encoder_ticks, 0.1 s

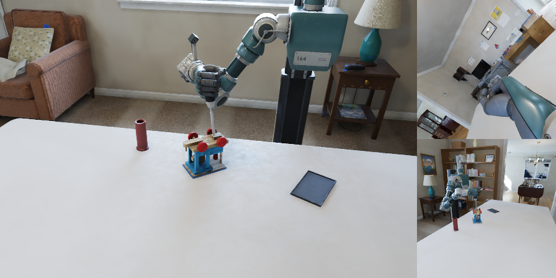R joints 0 32 31 119 94 -54 50, 490 -267 323, 34 94 5, 94 -34 4, 0, tips 35 65 102, 20 41 65, 5 39 66, -9 33 65, -22 31 65. Torso joints 641. Base. Camera 1398 -189 662, -85 -13 -51, -16 99 1
2051,2415,2405,3401,3118,1437,2619,0,35,65,102,20,41,65,5,39,66,-9,33,65,-22,31,65,641,0,0,2048

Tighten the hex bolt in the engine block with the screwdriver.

2051,2415,2404,3402,3116,1439,2624,0,34,68,100,21,46,55,5,44,54,-10,40,46,-23,40,46,641,0,0,2048
